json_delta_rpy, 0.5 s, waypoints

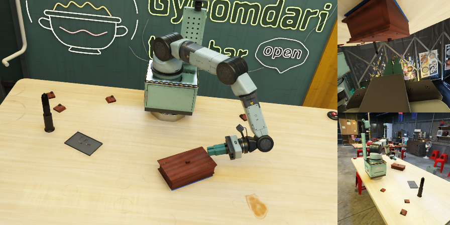R 430 185 899, 14 -96 -23, 99 14 0, 6. Camera 1511 -35 1917, -79 2 -61, -4 99 9

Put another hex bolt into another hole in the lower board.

{"arm": {"position": {"x": 10.0, "y": 34.2, "z": -33.5}, "rotation": {"roll": -4.2, "pitch": -0.4, "yaw": 16.0}, "grip": 0.00}}
